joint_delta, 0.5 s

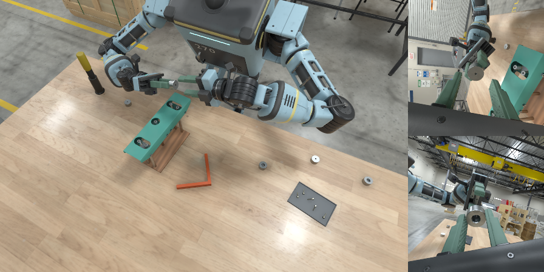R joints 72 45 -51 122 -21 27 -117, 425 -25 292, 1 95 31, 87 -16 46, 30. L joints 103 51 -59 124 119 -43 61, 425 38 312, 0 -95 -31, 1 31 -95, 46. Torso joints 355. Base. Camera 904 369 901, -47 -27 -84, -46 89 -2

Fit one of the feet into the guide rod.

R517487486500490482511485 L500498499499498501501500 B500500500
